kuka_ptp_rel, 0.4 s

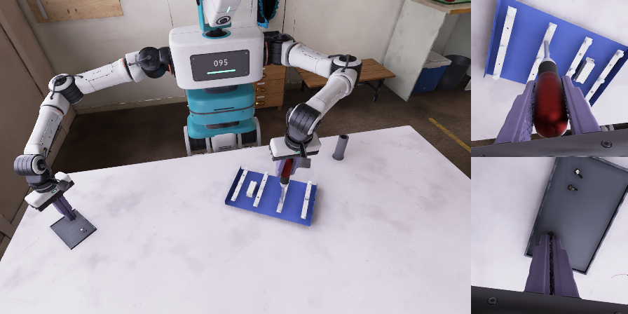R joints 42 81 -59 73 -92 72 -64, 378 -612 15, 0 0 -100, 81 -58 0, 2. L joints 95 26 -92 74 -73 101 50, 479 147 191, -28 -1 -96, 2 -100 1, 34. Torso joints 345. Base. Camera 1037 -87 801, -73 10 -68, 17 98 -4

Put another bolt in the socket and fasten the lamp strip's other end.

R: PTP_REL {A1 -0.08, A2 0.12, A3 -0.02, A4 0.09, A5 0.11, A6 -0.13, A7 -0.03}
R: GRIP(0.0)
L: PTP_REL {A1 0.67, A2 0.31, A3 0.37, A4 0.91, A5 0.49, A6 0.58, A7 0.79}
L: GRIP(24.5)
